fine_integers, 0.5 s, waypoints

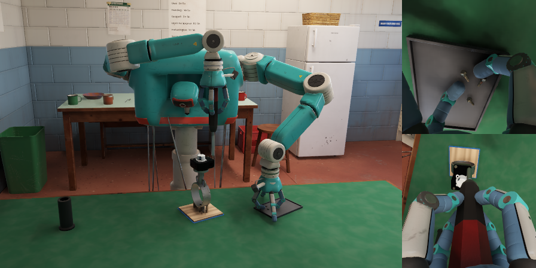R 408 69 355, 1 2 -100, 97 -25 0, 21, tips 0 -17 123, 18 0 122, 0 18 123, -16 0 123. L 409 269 3, 1 0 -100, -5 -100 -1, 19, tips 0 16 112, 96 0 108, 0 -16 112, -95 0 110. Base. Camera 1522 -62 587, -96 8 -27, 8 100 1
40777,6906,35467,-24774,-19159,-236,2092,0,-1678,12267,1809,0,12249,0,1754,12261,-1640,0,12276,40895,26855,254,-31356,721,-107,1890,0,1616,11150,9614,0,10820,0,-1615,11159,-9505,0,10963,0,0,0

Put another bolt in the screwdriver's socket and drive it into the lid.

40749,6934,35175,-24775,-19157,-227,617,-100,421,11064,-1190,-400,10247,-300,-1243,10261,1460,-400,10176,40821,26874,-171,-31348,721,-65,2561,0,2122,11573,9651,0,10789,0,-1850,11318,-9711,0,10754,9,-2,0
